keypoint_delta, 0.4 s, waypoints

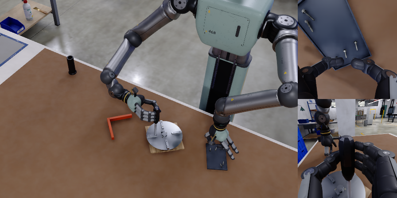R 59 1281 1111, 81 3 -58, -58 -3 -81, 23, tips 0 -21 145, 23 20 146, 0 20 146, -23 19 147. L 364 1452 1051, 3 100 -2, -80 4 60, 12, tips 0 16 129, 23 -102 129, 0 -14 131, -23 -101 131. Base. Camera 1477, 2 73 68, 100 -2 0

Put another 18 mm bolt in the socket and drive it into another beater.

R500504501492502487509503512t500527487i500485495m500487496r500485494 L500500500496500503503500497t500500500i500500500m500500500r500498498 B500500500
